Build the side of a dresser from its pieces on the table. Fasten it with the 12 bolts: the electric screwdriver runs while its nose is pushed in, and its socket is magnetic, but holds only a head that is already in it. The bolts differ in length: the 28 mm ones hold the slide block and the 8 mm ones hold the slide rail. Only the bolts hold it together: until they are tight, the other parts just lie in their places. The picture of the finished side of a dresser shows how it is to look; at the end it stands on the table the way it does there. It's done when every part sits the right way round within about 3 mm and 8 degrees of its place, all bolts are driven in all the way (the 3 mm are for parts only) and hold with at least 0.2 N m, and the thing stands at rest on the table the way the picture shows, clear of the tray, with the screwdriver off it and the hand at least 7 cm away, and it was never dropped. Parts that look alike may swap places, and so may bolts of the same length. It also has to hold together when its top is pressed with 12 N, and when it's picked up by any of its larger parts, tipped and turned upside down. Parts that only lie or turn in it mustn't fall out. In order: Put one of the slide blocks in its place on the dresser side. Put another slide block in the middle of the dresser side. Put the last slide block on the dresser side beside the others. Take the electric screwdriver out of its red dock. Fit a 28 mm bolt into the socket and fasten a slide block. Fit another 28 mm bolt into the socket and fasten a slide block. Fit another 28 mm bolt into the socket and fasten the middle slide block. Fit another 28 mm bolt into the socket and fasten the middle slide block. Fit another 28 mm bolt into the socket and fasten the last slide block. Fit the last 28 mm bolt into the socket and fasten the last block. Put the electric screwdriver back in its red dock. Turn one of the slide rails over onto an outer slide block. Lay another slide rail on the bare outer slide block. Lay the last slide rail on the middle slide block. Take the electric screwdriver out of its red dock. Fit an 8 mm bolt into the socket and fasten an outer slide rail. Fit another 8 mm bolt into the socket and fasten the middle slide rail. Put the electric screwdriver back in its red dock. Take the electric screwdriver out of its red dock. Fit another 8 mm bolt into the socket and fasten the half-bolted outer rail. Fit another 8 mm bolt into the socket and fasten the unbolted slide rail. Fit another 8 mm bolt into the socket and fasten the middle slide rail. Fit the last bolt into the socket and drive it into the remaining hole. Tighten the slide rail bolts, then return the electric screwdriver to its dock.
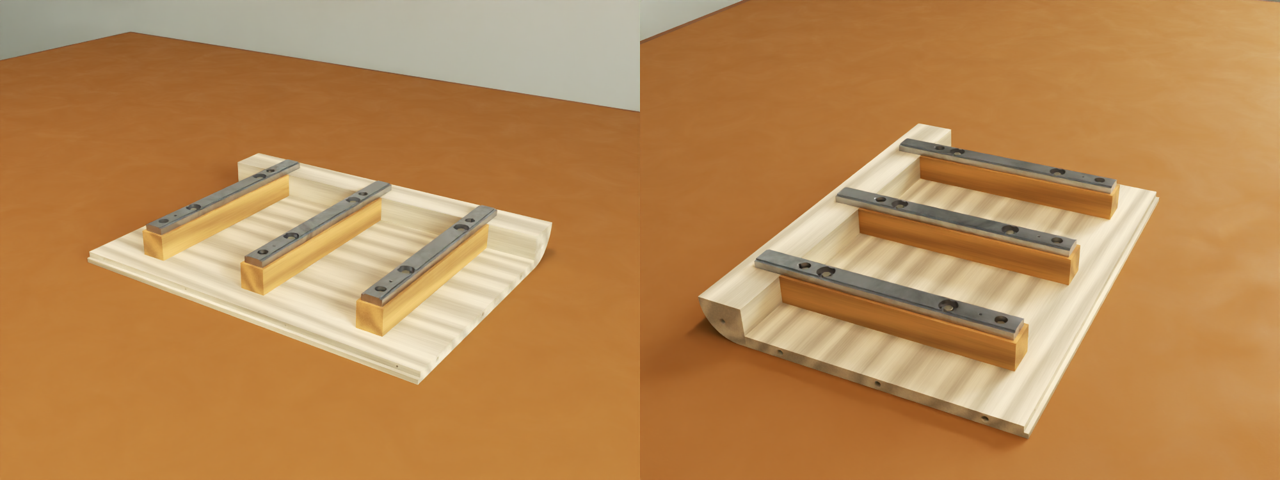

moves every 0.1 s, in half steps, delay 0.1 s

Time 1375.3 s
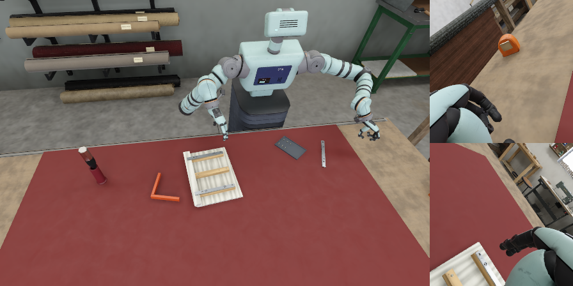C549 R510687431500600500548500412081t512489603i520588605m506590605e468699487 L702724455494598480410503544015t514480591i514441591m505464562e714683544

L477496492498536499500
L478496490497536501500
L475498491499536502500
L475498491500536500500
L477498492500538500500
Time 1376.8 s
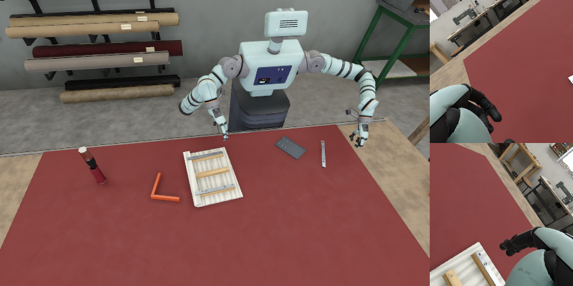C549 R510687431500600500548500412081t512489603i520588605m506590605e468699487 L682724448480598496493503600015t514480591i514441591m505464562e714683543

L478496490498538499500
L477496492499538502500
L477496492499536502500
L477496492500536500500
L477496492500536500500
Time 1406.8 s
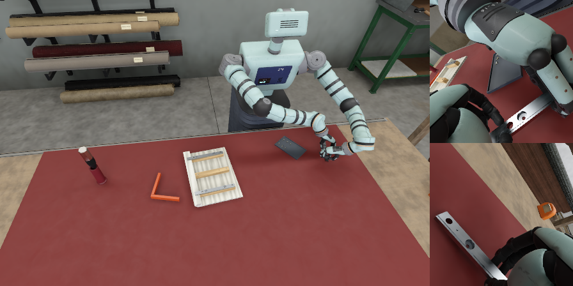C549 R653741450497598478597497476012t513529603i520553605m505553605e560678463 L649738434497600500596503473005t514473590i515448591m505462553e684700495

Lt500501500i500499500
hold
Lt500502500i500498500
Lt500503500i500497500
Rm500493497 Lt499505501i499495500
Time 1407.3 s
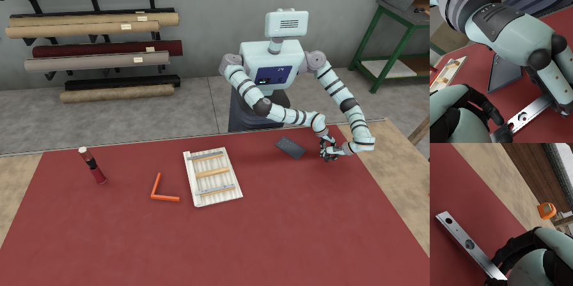C549 R653741450497598478597497476012t513529603i520553605m505553605e560678463 L649738434497600500596503473006t514474590i515447592m505462553e684700495

Lt500507501i499493500m500501504
Lt500506501i499495500m500500505
Lt501504500m500500505
Rt502516494 Lm500500505
Lm500500504
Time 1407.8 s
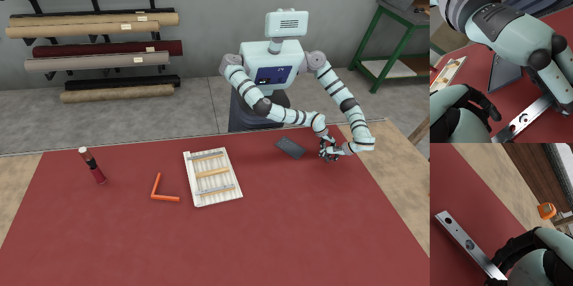C549 R653741450497598478597497476012t513529603i520553605m506553605e560678463 L649738434497600500596503473017t514481591i514440592m505463557e684700495

Lm500500504
Lm500500502
hold
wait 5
Rm499492496
Rt503516494
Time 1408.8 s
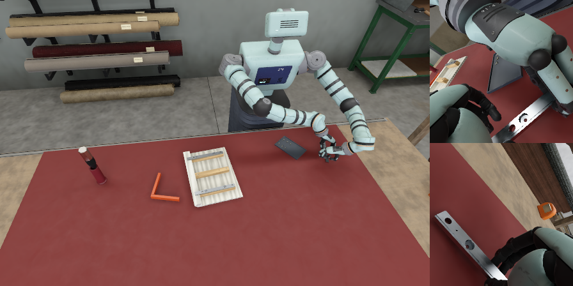C549 R653741450497598478597497476012t513529603i520553605m506553605e560678463 L649738434497600500596503473018t514482591i514440592m505463562e684700495

hold
Rt502516494m499493497
R497492503
R497488503
R497476501 L497492503
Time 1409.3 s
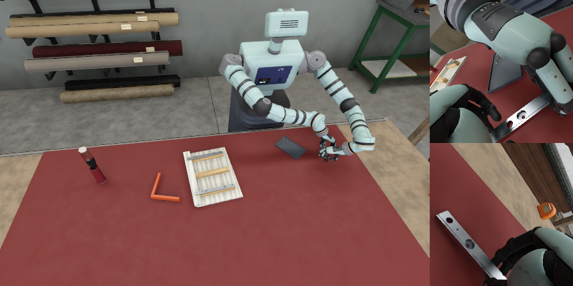C549 R653740450497598478597497476012t514529603i520553605m505553604e560677463 L649738434497600500596503473018t514482591i514440592m505463562e684700495

R497456501 L497484503
R487444499500502500500 L499468502
R476442496502506501500 L500450500
R452454489503510499500m500493497 L499442502500498500500
R425472482503514499500 L501442507500496500500
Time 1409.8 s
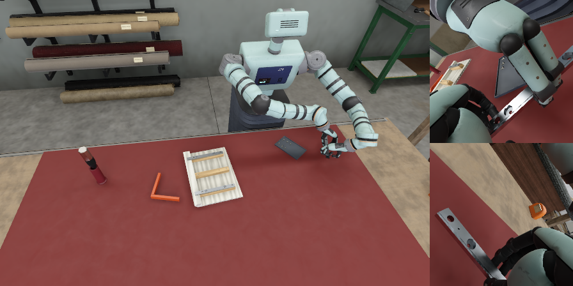C549 R648728449497598479596497472012t512529603i520552605m505555605e554670459 L649729434497600500596503474019t514482591i514438592m505463562e687695495

R408486476503516499500m500490496e424484470 L506450511501490498500
R403492476504518500500t507515494i498494498m499485494 L514462513501480498500
R401492477504520500500t510512496i499499500m497482493 L521474516500472500500i501506499
R398494474503522499500t509509498i499494499m495478493 L528480521500468500500i503514496
R397500475503520497500t503504499i500496499 L523480521500466500500i501507498
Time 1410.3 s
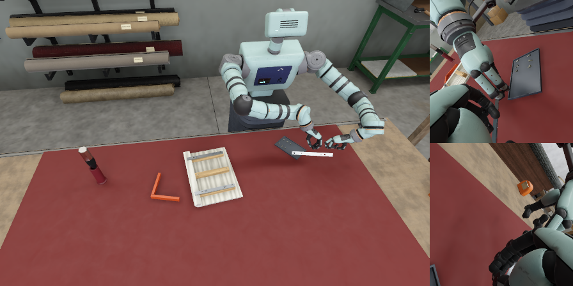C549 R625726443496598482591497459000t513541599i519548603m506549603e536667453 L652720437498600499600502491019t514482591i513437592m505463562e693692499

R397504475503520497500t501504499i499494498m500496499 L521482521500464500500i500501500
R529494509499494502500t501505498i499494498m500496499 L489502495500512500500
Li500498501
R531498510499496502500t502506498i499494498m499496499 Li500499500
Rm499495499
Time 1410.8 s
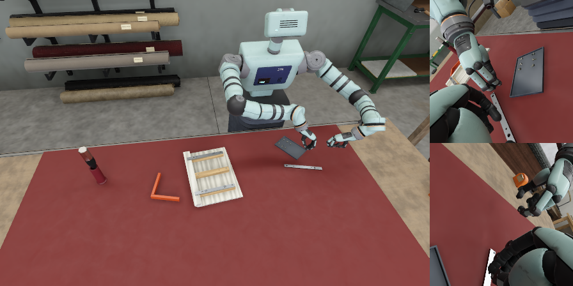C549 R621726442495598483590497456000t513541600i519546604m505546603e529667452 L653720437498600499600502496018t514482591i514440592m505463562e695691502

R496496505t502507497i499494498
Ri499493498m500495498 L496494505
Rt502508497
Rm500495498
hold
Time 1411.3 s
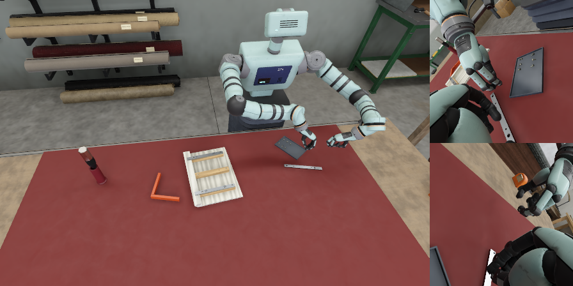C549 R621726442496598483590496456000t513542600i520545604m505545603e529667452 L653719438498600499600502496018t514482591i514440591m505463562e695691502

Rt502508496i498493497
Rt502509496i498492497m500494497
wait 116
R495494502 L497496501500498500500t500498499i500501499
R490486502 L496496500500494500500t500495499i500504499m500500499
R476478500500504500500 L493498497502488501500t500493498i501506498m500500497
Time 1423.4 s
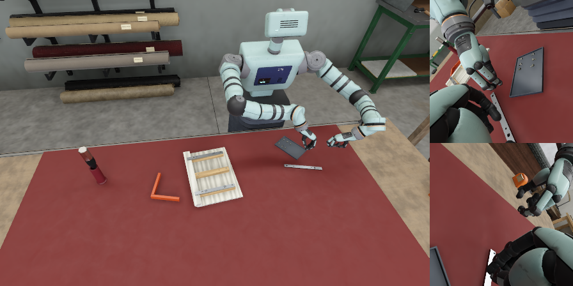C549 R621726442496598483590496456000t513542601i520545605m505544603e528667452 L653719438498600499600502496018t514482591i514440591m505463562e695691502

R453474496503508499500 L489498495502478501500t500492498i501507498
R432474496503510499500 L485500495503472499500t500502500i500498501m500500501
R417478495503512499500e426476504 L483500494504468500500t500505501m500500502
R409480492504514500500 L484500493505466502500i499495502
R410482490504516500500 L484500493504466502500m500500501
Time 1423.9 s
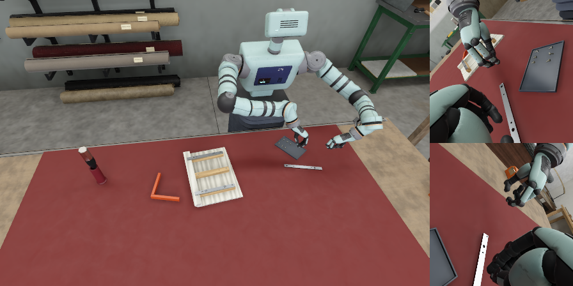C549 R607720441496599484586496449000t513542601i520545605m505544603e515662453 L650720436498600502598502518012t514478590i515443591m505463561e696693504

R411484488505516498500 L482500492504466502500
R407482487505516498500 L482500492504466502500
R404482490504516500500 L482500492504466502500
R400486492504514500500 L484500493503466503500
R400486492504514500500 L484500493503466503500
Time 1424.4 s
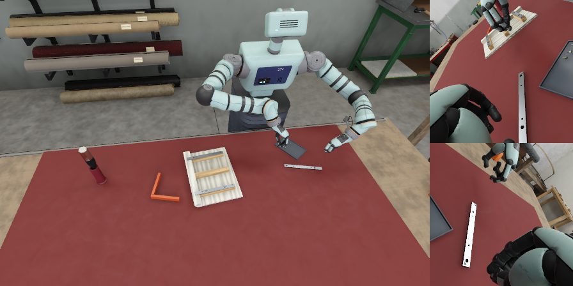C549 R582716438496599489578496437000t513542601i520545605m505544603e492657459 L645721433495600505587502549016t514480590i514441592m505463562e697694505

R404484490504516500500 L484500493503466503500e496512500
R405484488504516500500 L484500493503466503500
R404482490505516498500 L484500493503466503500
R403480491505516498500 L484500493503466503500
R403482491504516500500 L483500494503466503500
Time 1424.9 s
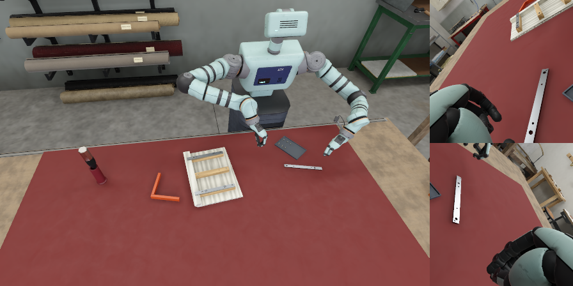C549 R555712435496600494568498426000t513542601i520545605m505544603e470652475 L641722430490599506567502574016t514481590i514441592m505463562e696696506

R403482491503514499500 L485500493500464504500
R406480490503514497500 L485500493500464504500
R407480491503516497500 L485500493502466505500
R407480491503516499500 L484500491500466504500
R413482494503514499500 L484502493500466504500
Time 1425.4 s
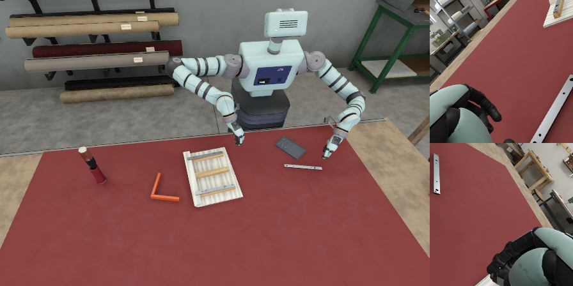C549 R529707433499600497556499417000t513542601i520545605m505544603e457646495 L636723428484599504538503592016t514481590i514441592m505463562e696697506

R429484497503512499500 L485502493500468504500
R449488497503508499500 L486506496500472504500
R470492498 L490512498501478503500
R487496499500502500500 L495516498500486500500
L500516500500492500500
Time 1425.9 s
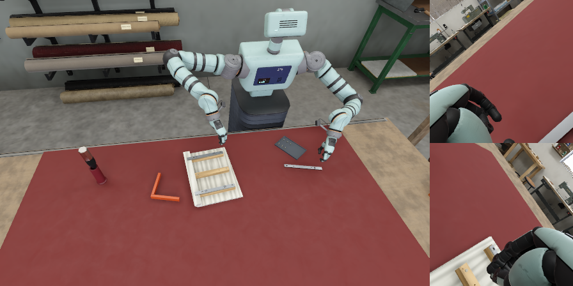C549 R512704431500600500549500413000t513542601i520545605m505544603e454643507 L632725425480598499511503599016t514481590i514441592m505463562e692700504

L502512501
R501496503
hold
hold
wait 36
L495500502
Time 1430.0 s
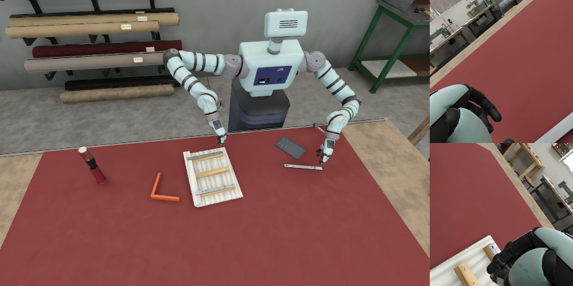C549 R511705431500600499548500412000t513542601i520545605m505544603e453643507 L632728425480598499508503600016t514481590i514441592m505463562e691701504

L484506502
L470510504
L458514505
L451518506
L447522507
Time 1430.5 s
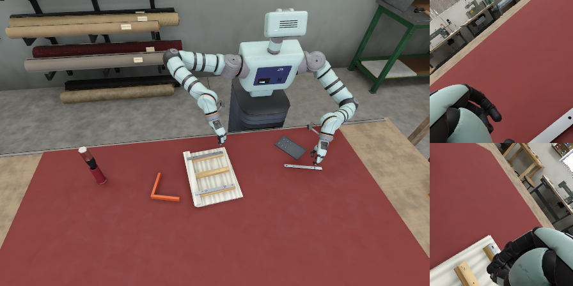C549 R511705431500600500548500412000t513542601i520545605m505544603e453643507 L624731425480598499508503600016t514481590i514441592m505463562e688704502

L444522508497500501500
L444520508
L445520506
L444522503
L451522502
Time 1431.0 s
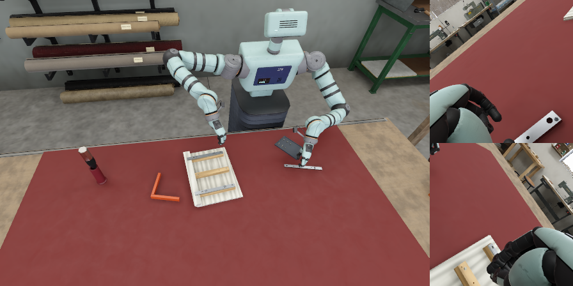C549 R511705431500600499548500412000t513542601i520545605m505544603e453643507 L609738426480598498508504600016t514481590i514441592m505463562e678710498

L461520504499502502500
L475522506
L489522504
L498522504
L502520505
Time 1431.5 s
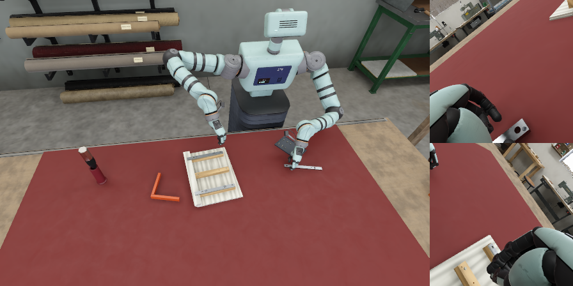C549 R511705431500600499548500412000t513542601i520545605m505544603e453643507 L601745427479598498509504600016t514481590i514441592m505463562e671715497

L503514503
L504506502
L504502502
hold
Lt499500501
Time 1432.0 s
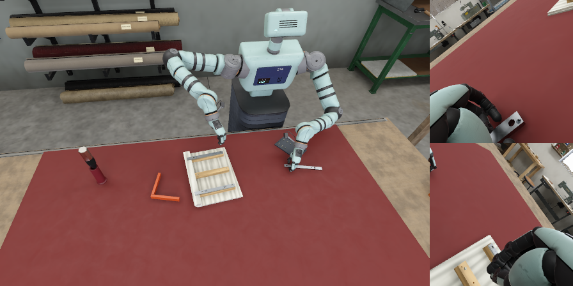C549 R511705431500600499548500412000t513542601i520545605m505544603e453643507 L601748427479598498509504600016t515480590i514441592m505463562e671716499

hold
hold
Lt499500502
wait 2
Lt498501501
hold
Lt498501501
Lt499500501i500501500
Lt499499500
Lt500497499i501503499m500500499
Lt500494499i501506498m500500497
Lt500492498i501507497
Lt500493499i501506498m500500497
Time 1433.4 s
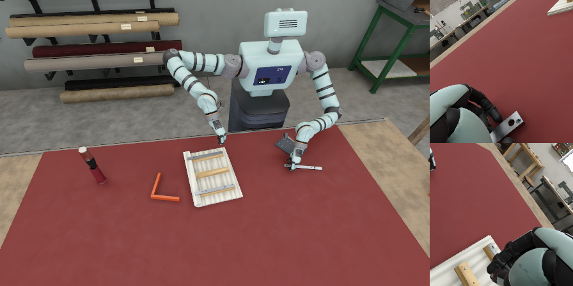C549 R511705431500600499548500412000t513542601i520545605m505544603e454643507 L601748427479598498509504600012t515478589i515444591m505463561e671716499

Lt500494499m500500497
Li500503500
Lt500495499i500504499m500500497
Lt501495499i501505499
Lt501494498i501506498m500500498
Lm500500498
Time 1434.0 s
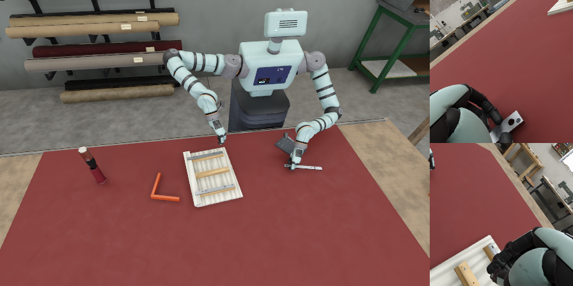C549 R511705431500600499548500412000t513542601i520545605m505544603e453643507 L601748427479598498509504600005t515473589i515448590m505463555e671716499

hold
Li501506498m500499498
Lt501493498
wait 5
L501498503
L501494503501500503500
L502486501501498507500
L504476500500498511500
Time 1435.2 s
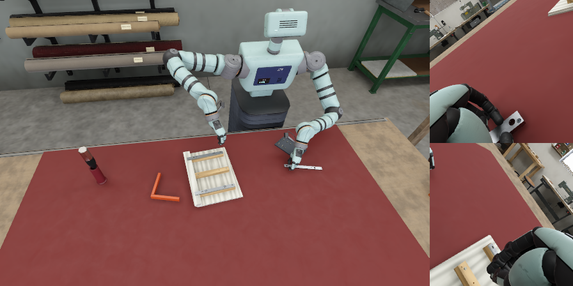C549 R511705431500600500548500412000t513542601i520545605m505544603e453643507 L601747427478597499508503600005t515473590i515448591m505462553e671716499

L508468497501496518500
L510462493500494524500
R513498501503502497500t501504498i499496498m500498499 L514458489500490529500
R524500500505502494500t500489502i501507500m500508501 L517458488501490531500
R547504497507500485500t499477504i500515501m500515502 L517458486499490530500t500493497i501507497
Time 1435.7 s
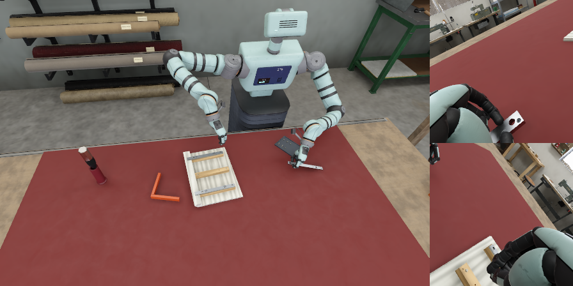C549 R514705431502600502548500412000t513541601i520546604m505546604e454643505 L603737424455589497501504600005t515473590i515448591m505462553e675715501

R570508496513502477500t499475504m500516502 L517458488499488530500
R585508497515502472500i500512501m500512501e521512444 L520458489499488530500
R591506497517502468500t500492500i500506500 L524458491497490531500
R594506496517502466500 L526460492495490531500
R597510493517502466500 L526464492495490531500
